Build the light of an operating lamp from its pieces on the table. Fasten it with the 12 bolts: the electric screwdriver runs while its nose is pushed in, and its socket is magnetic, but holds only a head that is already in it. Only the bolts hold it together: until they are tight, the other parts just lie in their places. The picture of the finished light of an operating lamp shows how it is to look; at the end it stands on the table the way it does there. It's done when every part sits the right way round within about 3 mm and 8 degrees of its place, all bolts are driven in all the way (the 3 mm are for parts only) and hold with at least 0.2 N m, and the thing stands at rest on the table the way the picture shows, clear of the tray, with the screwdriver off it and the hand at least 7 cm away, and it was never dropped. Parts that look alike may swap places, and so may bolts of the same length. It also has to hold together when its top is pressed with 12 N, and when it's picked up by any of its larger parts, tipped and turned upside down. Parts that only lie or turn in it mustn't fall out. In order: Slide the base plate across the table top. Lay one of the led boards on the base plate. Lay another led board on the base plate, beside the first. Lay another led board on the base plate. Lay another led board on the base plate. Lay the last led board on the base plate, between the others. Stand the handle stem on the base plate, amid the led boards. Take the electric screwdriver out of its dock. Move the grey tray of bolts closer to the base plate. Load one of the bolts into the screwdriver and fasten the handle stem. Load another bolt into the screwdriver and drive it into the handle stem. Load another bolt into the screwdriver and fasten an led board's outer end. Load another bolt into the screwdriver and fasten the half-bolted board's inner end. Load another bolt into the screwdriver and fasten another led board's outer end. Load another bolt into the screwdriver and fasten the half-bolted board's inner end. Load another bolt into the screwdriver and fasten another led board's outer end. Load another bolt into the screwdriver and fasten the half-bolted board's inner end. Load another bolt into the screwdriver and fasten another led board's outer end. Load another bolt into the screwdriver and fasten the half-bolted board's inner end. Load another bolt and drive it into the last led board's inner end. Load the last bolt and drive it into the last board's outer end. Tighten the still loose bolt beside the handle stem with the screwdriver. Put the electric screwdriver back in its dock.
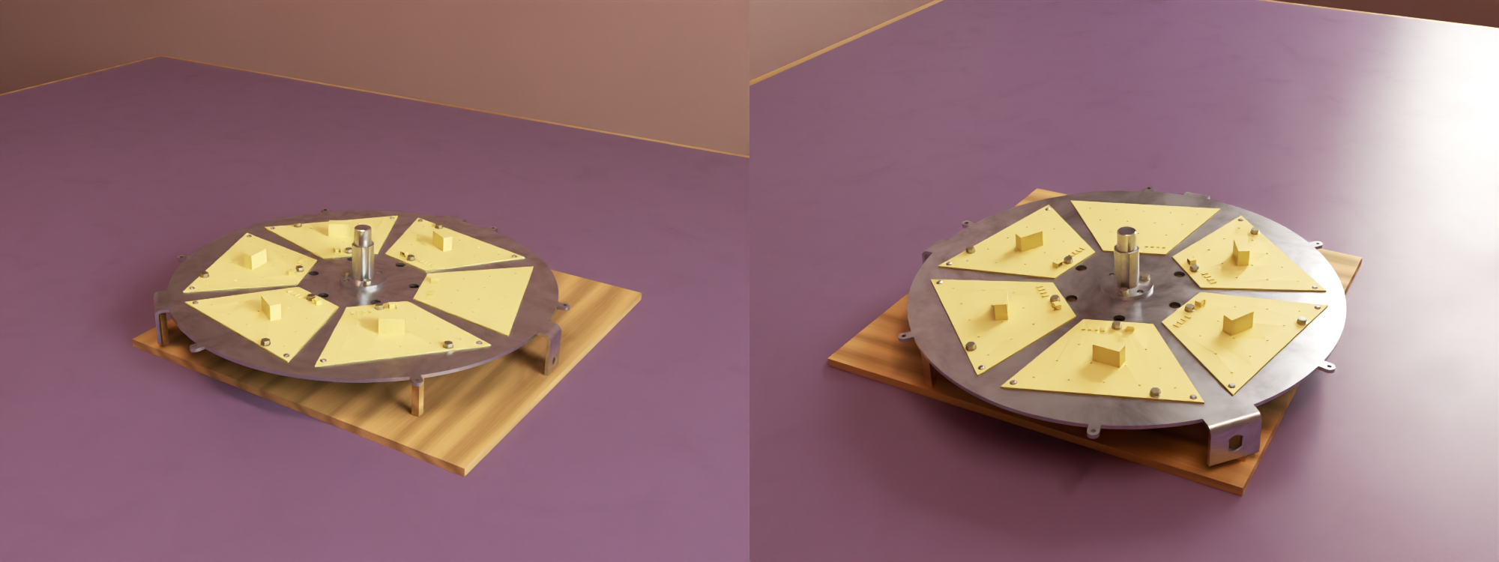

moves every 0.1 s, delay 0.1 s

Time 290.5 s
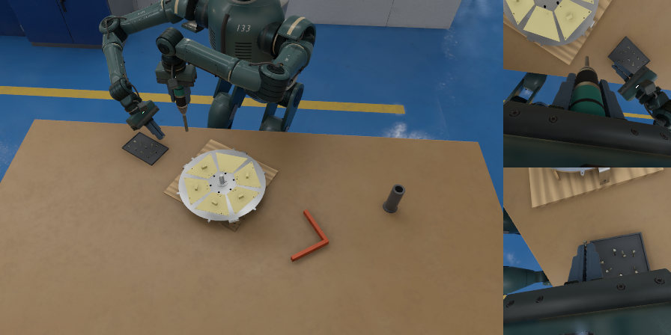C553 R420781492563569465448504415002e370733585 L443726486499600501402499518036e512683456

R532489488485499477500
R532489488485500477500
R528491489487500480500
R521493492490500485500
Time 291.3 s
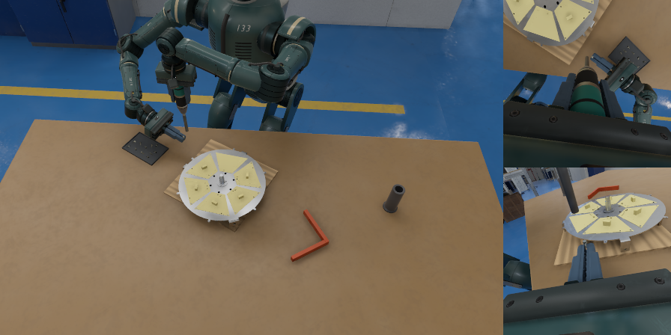C553 R439775485585523452451502413002e379750586 L443726486499600501402499518036e512683456

hold
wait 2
L500500500
L500503500
L500506500
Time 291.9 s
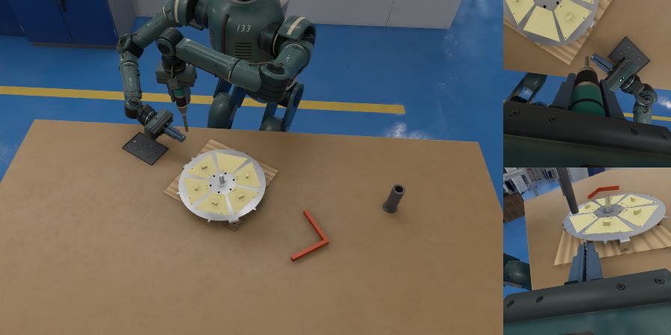C553 R439775485585523452451502413002e379750586 L443727486499600501402499518036e512684456

L500508500
L500509500
L500509499
L500506499
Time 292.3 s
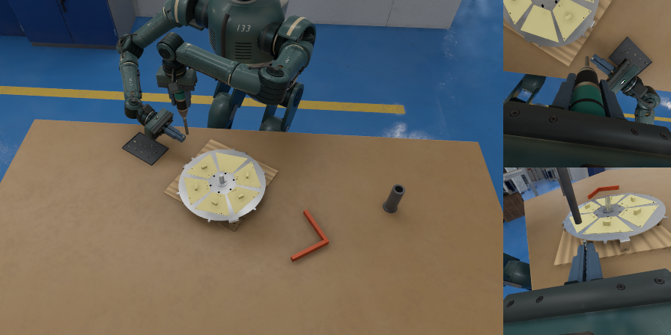C553 R439775485585523452451502413002e379750586 L442731485499600501402499518036e512686455

L500504500
hold
hold
hold
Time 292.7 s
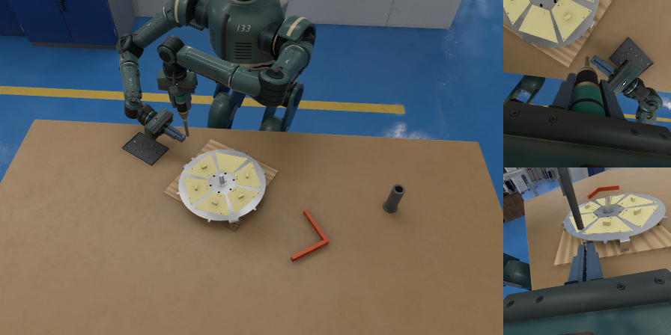C553 R439775485585523452451502413002e379750586 L442733485499600501402499518036e512686455

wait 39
L497500501
L491503504
L489505505
L491504504
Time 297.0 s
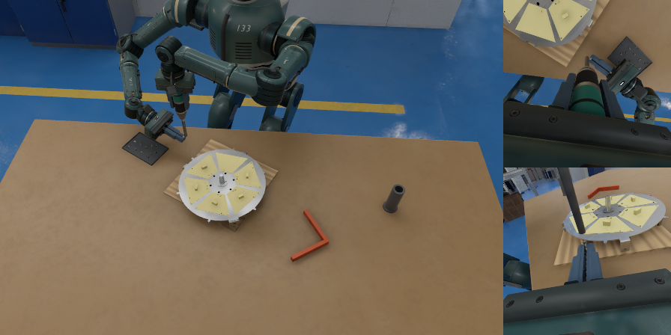C553 R439775485585523452451502413002e379750586 L439734487500600501402499518036e509687456

L495502502
R500499500
hold
R500500500499500500500
R500500500
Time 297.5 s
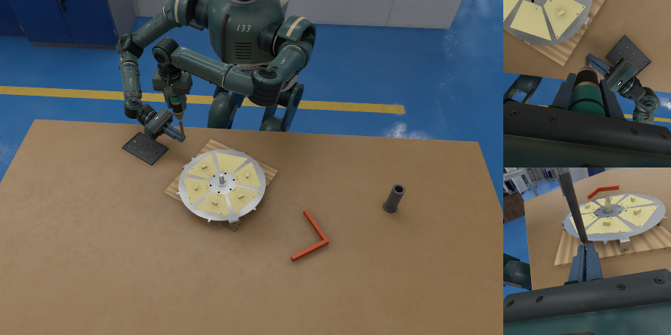C553 R439775485585523452451502413002e379750586 L438735487499600501402499518036e507687456

hold
hold
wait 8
L500500501
L500500501500498500500
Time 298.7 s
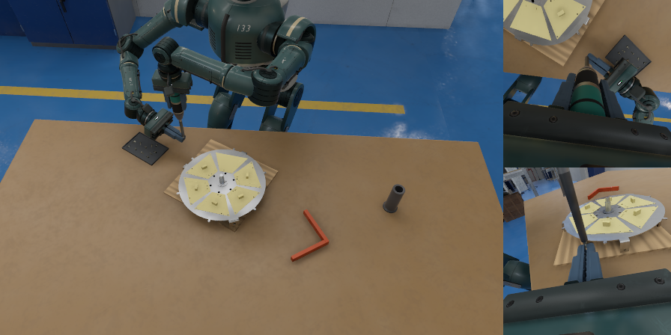C553 R439775485585523452451501413002e379750586 L438735487499600501402499518036e507687456

L501500500500491500500
L502500500500484500500
L501501501500481500500
L499501502500481499500
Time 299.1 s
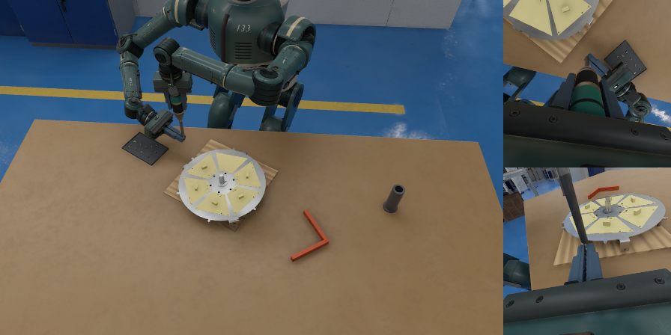C553 R439775485585523452451501413002e379750586 L438735487498600501400498498036e508687456

L498500501500481499500
L499500499500480500500
L501500498501480501500
L502500499500480501500
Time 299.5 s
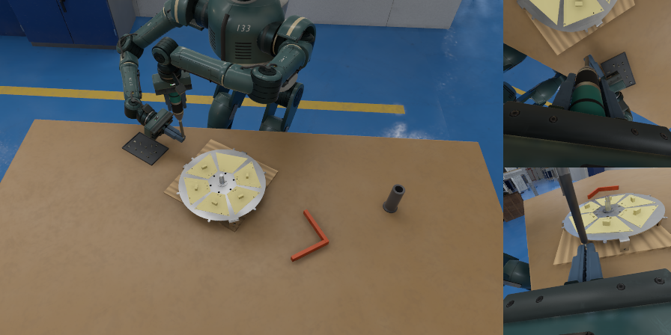C553 R438775485585523452451501413002e379750586 L438735487499600501405499469036e508685457

L501500500500480500500
L501500501500484500500
L500500501500499500500
L499500501500513500500
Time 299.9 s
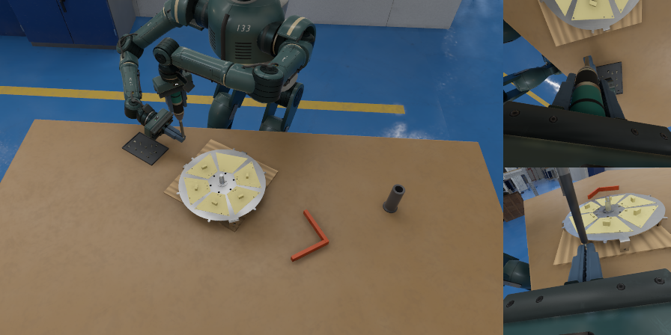C553 R439775485585523452451501413002e379750586 L438735487498600500412499453036e508685457

L499500500500519500500
L499499500500520500500
L500499500500520500500
L500500500500520500500
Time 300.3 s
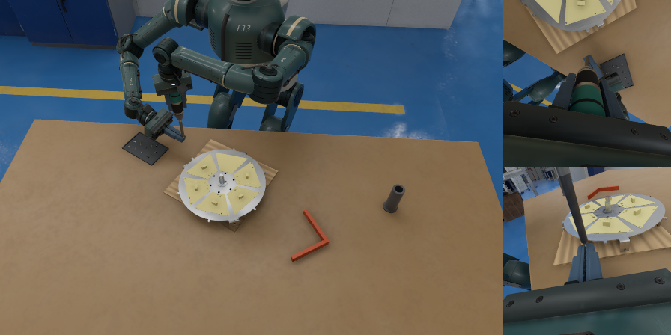C553 R439775485585523452451501413001e379750586 L438735487499600501402499479036e508686457

L500500500500520500500
L500500500500520500500
L500500500500519500500
L500500500500519500500
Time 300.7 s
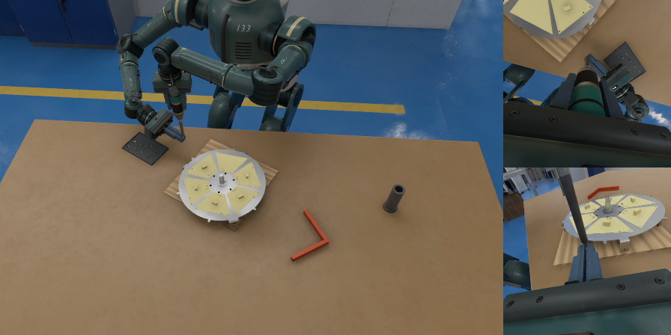C553 R439775485585523452451501413001e379750586 L438735487499600501400499509036e507687456

L500499500500520500500
L500500500500520500500
L500500501500519500500
L500500501500519500500
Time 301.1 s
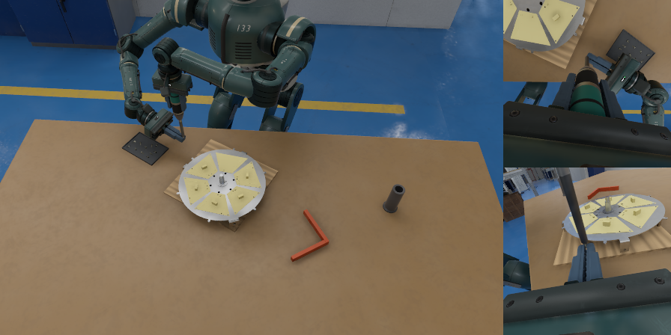C553 R439775485585523452451501413002e379750586 L438735487499600501407499537036e507689456

L500499501500520500500
L500500500500520500500
L500500500500519500500
L500500500500516500500
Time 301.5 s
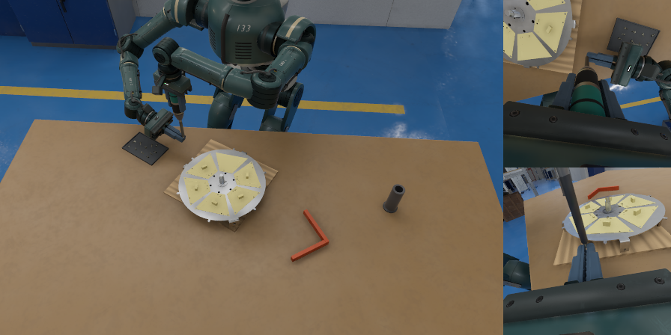C553 R439775485585523452451501413002e379750586 L439735487500600501422499562036e507690456

L500500500500507500500
L500499500500498500500
L500499500500496500500
hold
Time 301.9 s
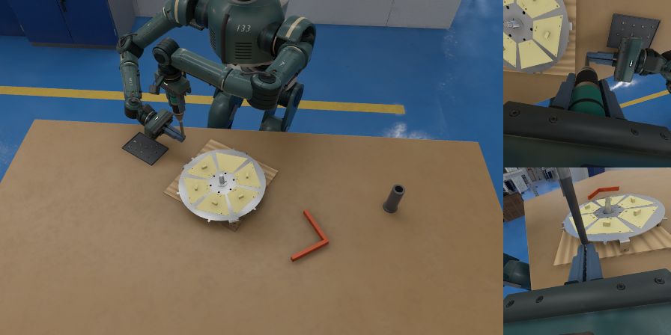C553 R439775485585523452451501413002e379750586 L439736487500600501424499565036e507690456

hold
hold
Le498506499
hold
hold
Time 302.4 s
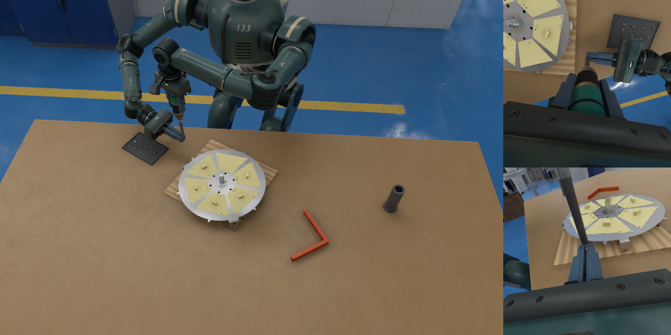C553 R439775485585523452451501413002e379750586 L439736487500600501424499565036e506692456

hold
hold
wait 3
R500500500500500500509
hold
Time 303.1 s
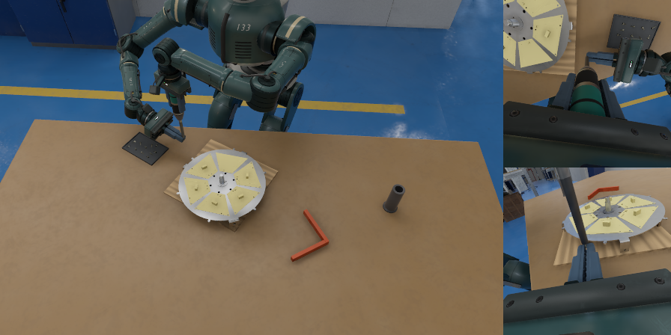C553 R439775485585523452451501413002e379750586 L439736487500600501424499565036e506692456

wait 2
R500501500
hold
R500502500
R500503500500500500509
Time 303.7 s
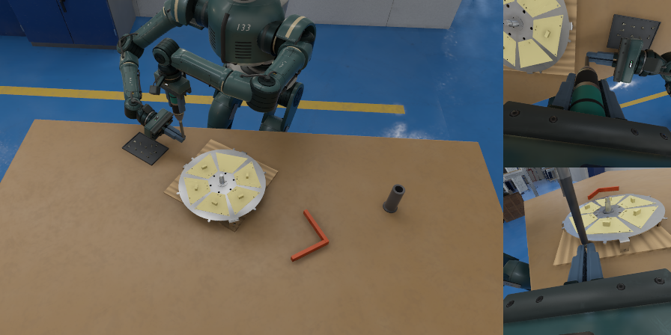C553 R439775485585522452451501413002e379750586 L439736487500600501424499565036e506692456

R500503500
hold
R500502500
hold
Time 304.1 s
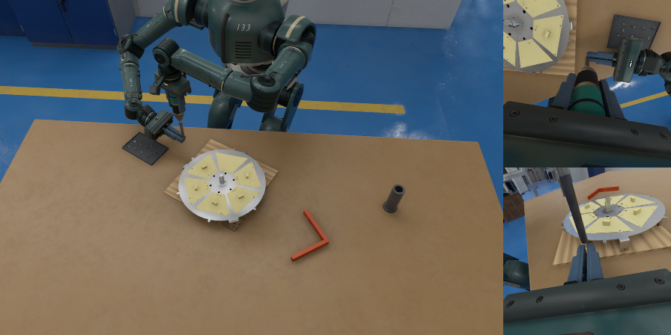C553 R439776485585522452451501413002e380751586 L439736487500600501424499565036e506692456

hold
hold
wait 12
R500500500500500500514
R500500500500500500507
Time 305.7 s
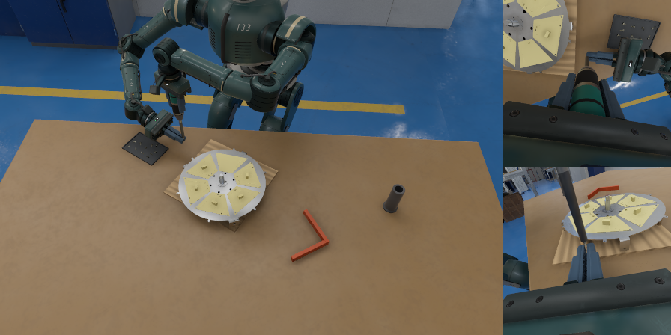C553 R439776485585522452451501413007e380751586 L439736487500600501424499565036e506692456

hold
R501500500
R500500501 L500498500
R498499502 L500497500
R493499503502500501500 L502495498500499500500
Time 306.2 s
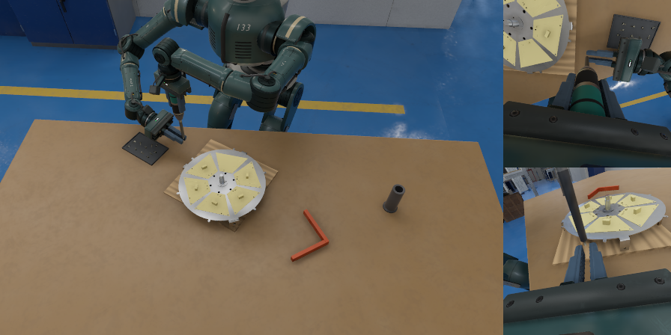C553 R438776485585522452451501413009e380751586 L439736487500600501424499565036e506691456

R489500504504500503500 L507493493500497500500
R484502504508501506500 L514493484500494500500
R479505504514503510500 L523494472500491500500
R475508504519504514500 L529496463500488500500
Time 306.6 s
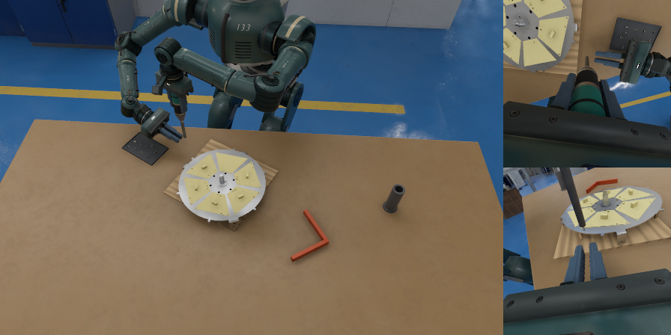C553 R433777487583532454449506414009e375744587 L443733482499600501420499560036e514691453

R472508503521505516500 L532498459500486499500
R470508503521507517500 L532499459500486499500
R469508504521508518500 L533499458500486500500
R469507504521508518500e490471486 L534498458500486500500
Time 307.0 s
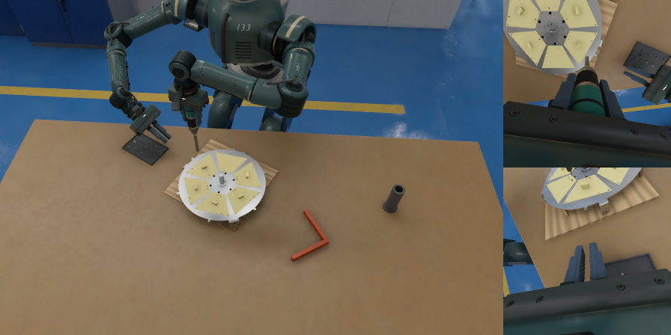C553 R420781489568563461439518423009e370732583 L456733465500600501410499543036e531693449

R469506504520509519500 L533498457500486500500e535502499
R469506504519510519500 L529500459500487500500
R469505505518511519500 L523504466499489500500
R469506505517512520500 L517512477499492499500
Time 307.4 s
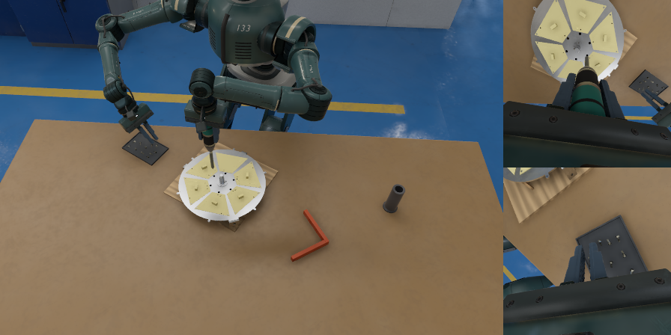C553 R407783491543587476424520438009e368721576 L469733447499600501403499524036e544694449

R469505505516512521500 L509520488500496500500
R470505505515512520500 L504523495500498500500
R474507503512510518500 L502518499
R480508502509508515500 L501511501
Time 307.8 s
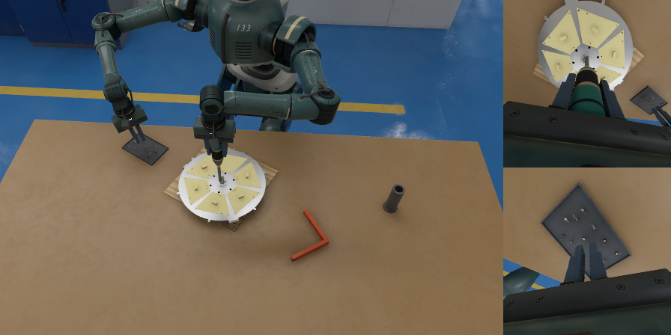C553 R393785493512599492410508456009e369717568 L472742442499600501402499518036e547698449

R488508502505505509500
R495506502502502504500
R499504502501501501500
hold
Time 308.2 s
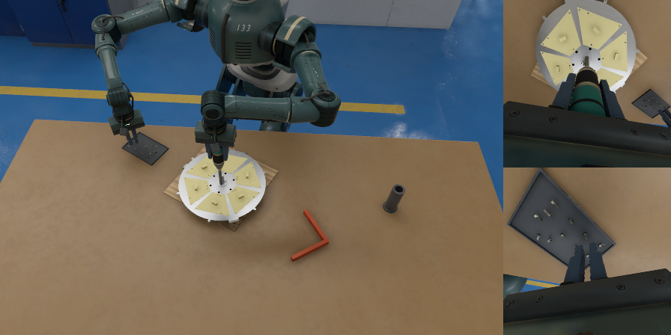C553 R389788494501600499407500462009e370717565 L473744442499600501402499518036e547699449

hold
hold
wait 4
L500499500
hold
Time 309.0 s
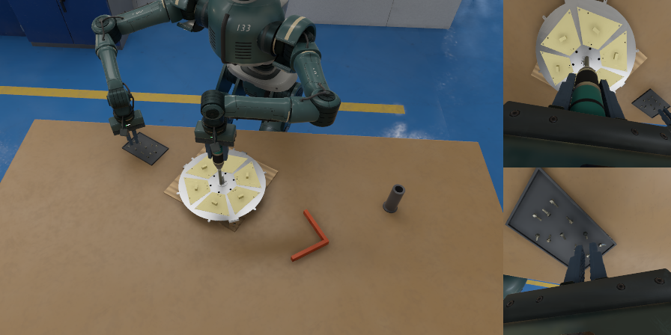C553 R389788494501600499407500462009e370717565 L473744442499600501402499518036e547699449

hold
hold
hold
hold
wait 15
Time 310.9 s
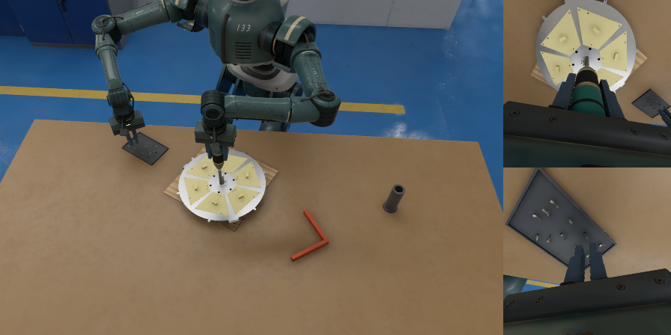C553 R389788494501600499407500462009e370717565 L473744442499600501402499518036e547699449

hold
hold
hold
hold
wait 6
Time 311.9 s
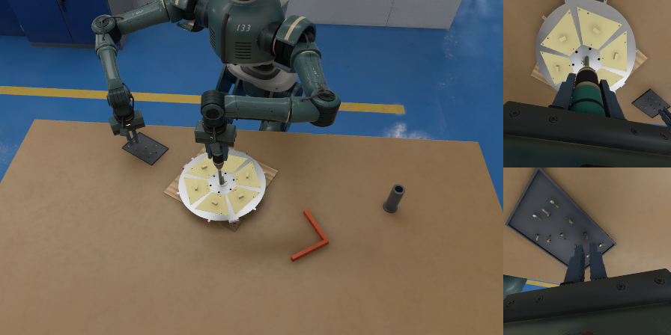C553 R389788494501600499407500462009e370717565 L473744442499600501402499518036e547699449

hold
hold
hold
hold
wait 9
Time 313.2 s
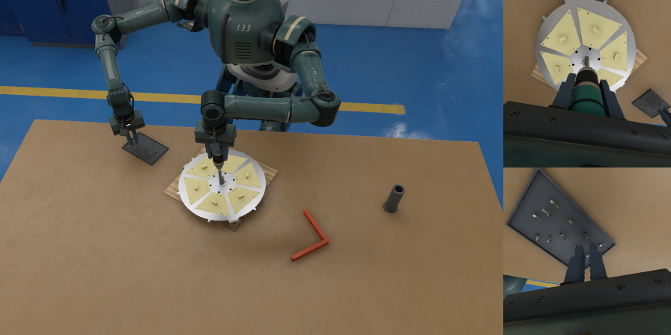C553 R389788494501600499407500462009e370717565 L473744442499600501402499518036e547699449

hold
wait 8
R500500499
R500502498 L499500502
R501504498500499501500 L499501503
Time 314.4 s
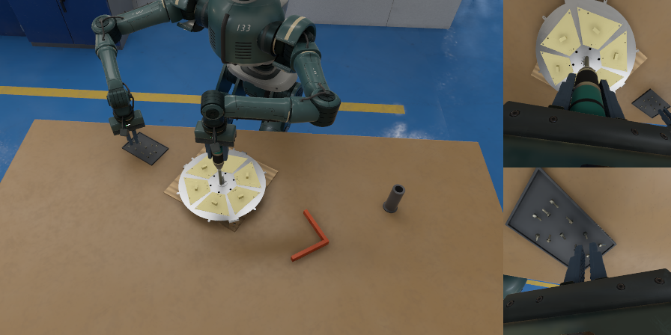C553 R389788494501600499407500463009e370717565 L473744442499600501402499518036e547699449

R501506498 L500502503
R502505497 L501502502
R501505497 L501502501
R500504499 L500502501
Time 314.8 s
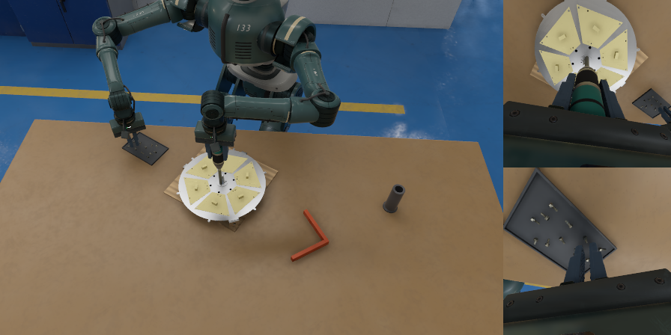C553 R389790493500600499408499462009e371718563 L473745443499600501402499518036e547700449

R500504501 L500502501
R500500500 L500499500
L500499500
hold
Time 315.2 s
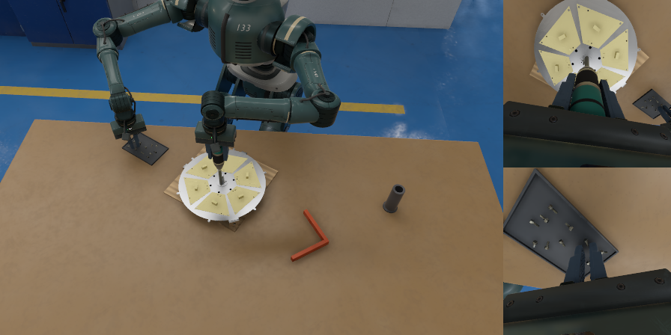C553 R389791493500600499408499462009e371718563 L473746444499600501402499518036e547700449

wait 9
R500500501
L499499501
hold
L499499501
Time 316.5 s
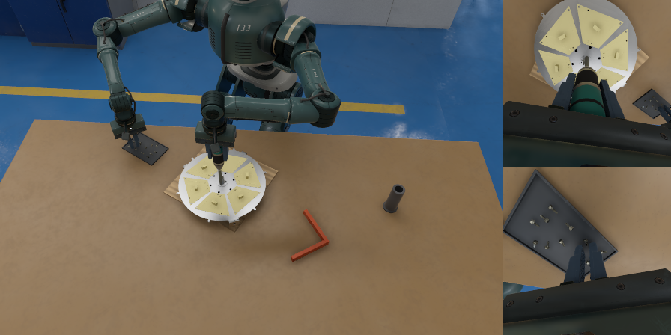C553 R389791493500600499408499462009e371718563 L472746444500600501402499518036e547700449

L499499501
L500499501
hold
L501500500
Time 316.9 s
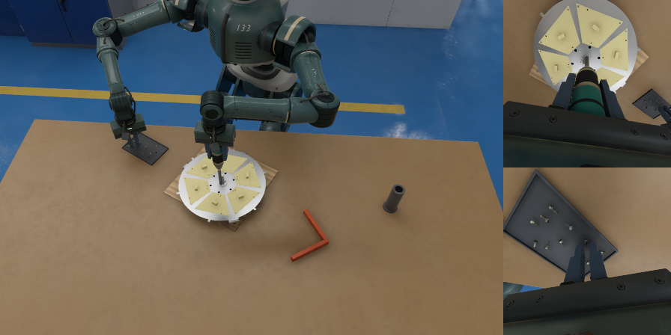C553 R389791493500600499408499462009e371718563 L472746444500600500402500518036e547700449

L500501500501500500500
L500502500
hold
hold
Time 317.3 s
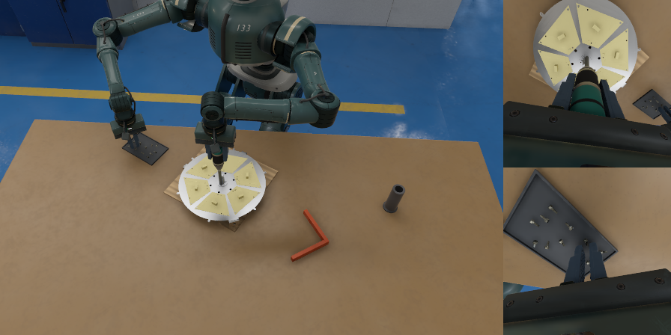C553 R389791493500600499408499462009e371718563 L472747444500600501402499518036e547700449

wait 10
R500501500 L500500501
R500503500 L500501501
R500505500 L500503500
R500505499500500500491 L500504500
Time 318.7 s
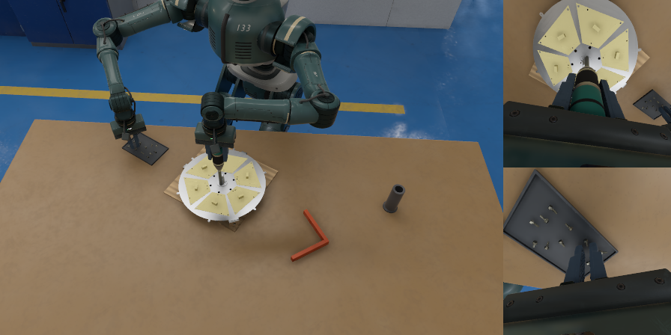C553 R389792493500600499408499462009e371719563 L472747444500600500402499518036e547700449

R500503499 L500505500
hold
R500501500 L500504500
L500505501
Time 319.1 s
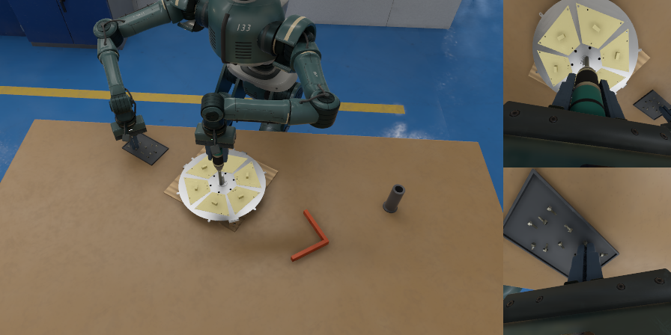C553 R389793493500600499408499462002e371719563 L472748444499600501402499518036e547701449

hold
L500505500
L500505500
L500506500
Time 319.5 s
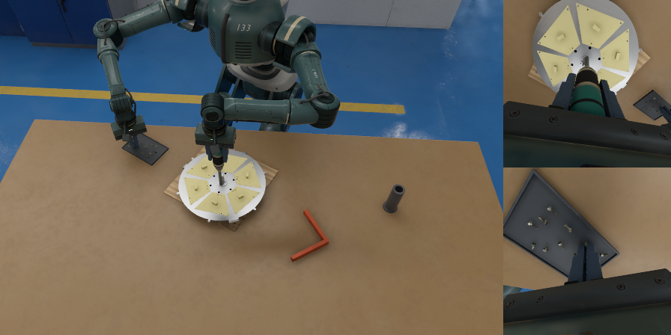C553 R389793493500600499408499462002e371719563 L472748444500600500402499518036e547701449

R500498500
R500494500 L500506500
R503487499499499498500
R507483499498497496500
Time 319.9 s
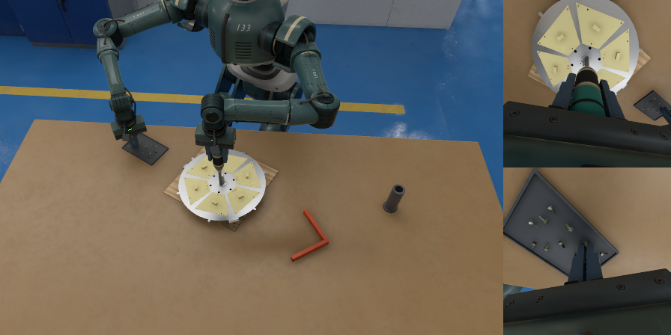C553 R390791493500600499408499462002e370718564 L472748444500600501402500518036e547701449

R515485498494494490500
R525490496490491484500
R532493495487489480500
R535494495484488478500
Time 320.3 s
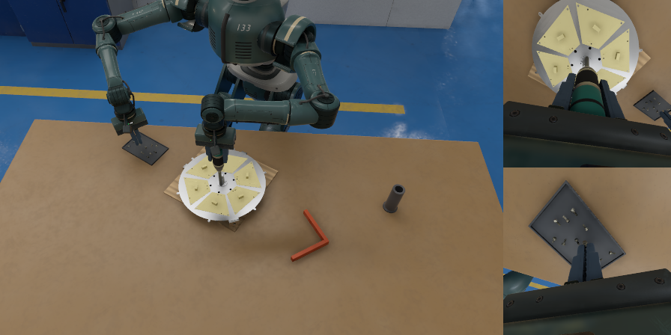C553 R398786491518598489413510452002e369719570 L472749444500600501402500518036e547701449

R534494495483488478500
R533493494482488479500
R532492494481489480500
R532492495480490481500
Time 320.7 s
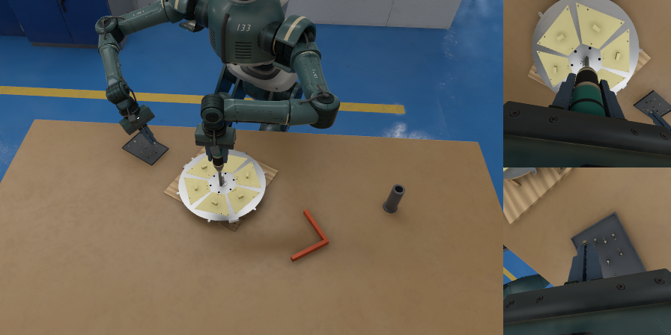C553 R413783489550582472429520433002e369727578 L472749444500600501402500518036e547701449

R532491496479491481500
R533490496478492481500
R532490496478493482500
R531490496478494482500
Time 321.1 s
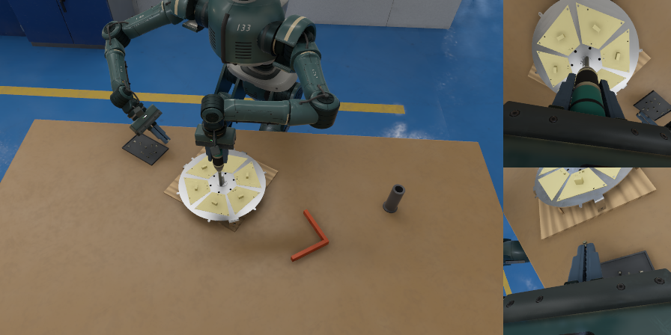C553 R427779487573554458443514419002e372738584 L472749444500600501402500518036e547701449

R527491497480495484500
R522492498483497488500
R514495498489498493500
R506498499495499497500
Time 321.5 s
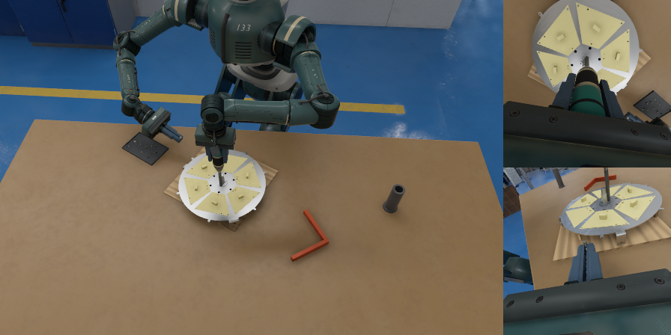C553 R438775485584525452450502413002e379749586 L472749444500600501401499517036e547701449

hold
hold
hold
hold
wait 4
